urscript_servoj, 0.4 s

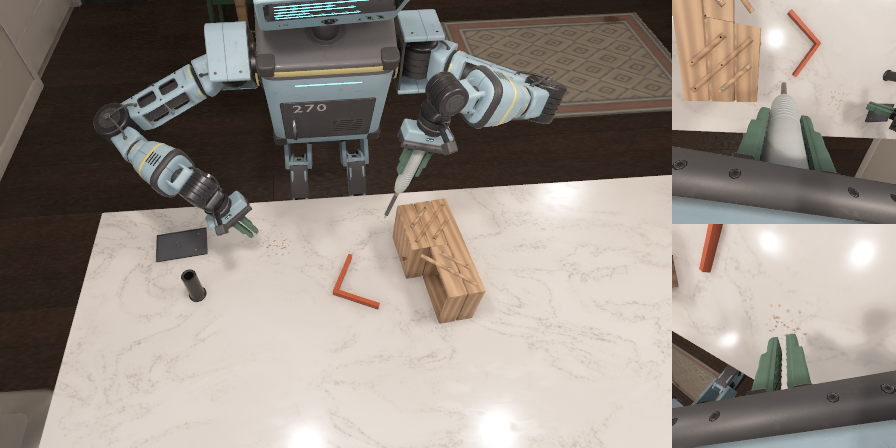R joints 67 70 -60 124 -90 65 23, 380 -234 113, 1 49 -87, 39 -80 -45, 7. L joints 113 54 -65 127 -77 92 -104, 395 173 335, 11 -29 -95, 0 -96 29, 32. Torso joints 436. Base. Camera 1159 -60 1166, -60 4 -80, 8 100 -1
servoj([1.1773, 1.2138, -1.0439, 2.1615, -1.5669, 1.1309, 0.3954]) # right
rq_move(238) # right
servoj([1.9639, 0.9356, -1.1281, 2.2158, -1.3446, 1.6079, -1.8086]) # left
rq_move(180) # left
set_torso([0.436])
set_base([0.000, 0.000, 0.0000])

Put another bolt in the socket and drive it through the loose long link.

servoj([1.1629, 1.2903, -1.0702, 2.1665, -1.6673, 1.1979, 1.0033]) # right
rq_move(235) # right
servoj([1.9684, 1.1060, -1.0962, 2.2274, -1.3586, 1.7330, -1.9713]) # left
rq_move(252) # left
set_torso([0.439])
